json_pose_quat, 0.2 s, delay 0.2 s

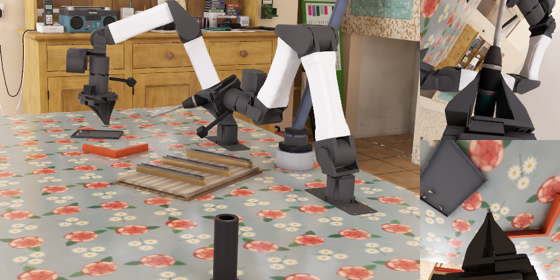R 399 -427 65, 6 1 -100, -56 83 -2, 1. L 192 -196 158, 18 -98 9, 45 16 88, 34. Camera 938 1542 473, -40 -89 -22, -92 40 2
{"right": {"position": [0.399, -0.427, 0.065], "rotation": [0.029, -0.295, 0.955, -0.002], "gripper": 0.001}, "left": {"position": [0.192, -0.196, 0.158], "rotation": [0.728, 0.638, 0.222, -0.116], "gripper": 0.034}}

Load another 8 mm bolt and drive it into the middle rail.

{"right": {"position": [0.386, -0.390, 0.075], "rotation": [0.045, -0.165, 0.985, 0.007], "gripper": 0.000}, "left": {"rotation": [0.729, 0.637, 0.222, -0.117], "gripper": 0.024}}
